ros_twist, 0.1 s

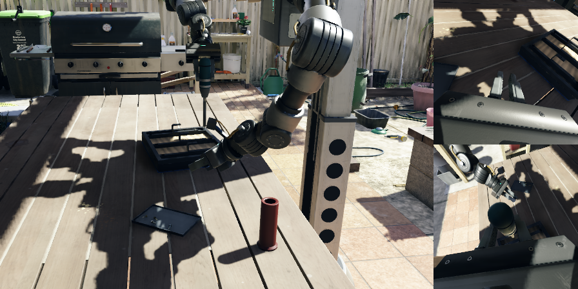R 354 149 295, -4 76 -64, 100 5 0, 36. L 387 365 84, 68 -49 -55, -56 -83 4, 14. Base. Camera 407 1458 543, -7 -94 -34, -100 7 2

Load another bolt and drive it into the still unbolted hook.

right_twist: {linear: {x: 0.002, y: -0.221, z: 0.002}, angular: {x: 0.00, y: -0.06, z: 0.21}}
right_gripper: {position: 0.026}
left_twist: {linear: {x: 0.107, y: 0.203, z: -0.037}, angular: {x: 0.63, y: 0.86, z: 0.04}}
left_gripper: {position: 0.011}
cmd_vel: {linear: {x: 0.000, y: 0.000}, angular: {z: 0.00}}
